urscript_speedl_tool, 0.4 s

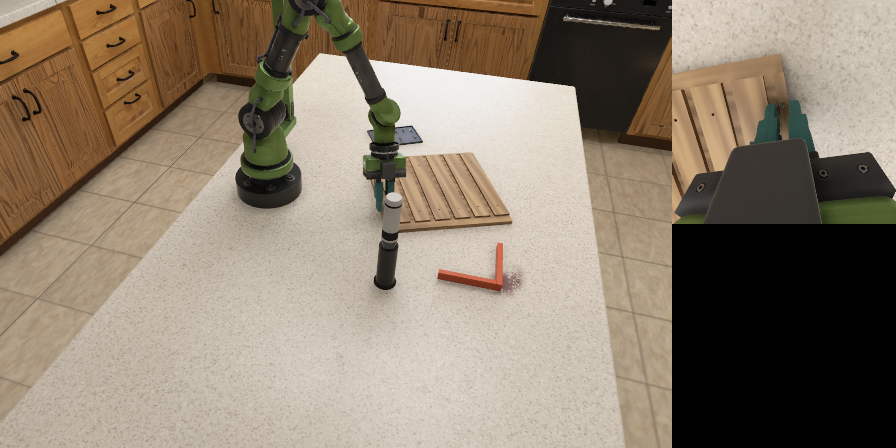R 124 740 920, 4 94 -35, -99 -1 -14, 14. Camera 772, 1 66 75, 100 -1 0

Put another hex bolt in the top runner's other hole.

speedl(in_tool([-0.008, -0.007, -0.046, 0.02, -0.09, -0.02]), a=5)
rq_move(217)
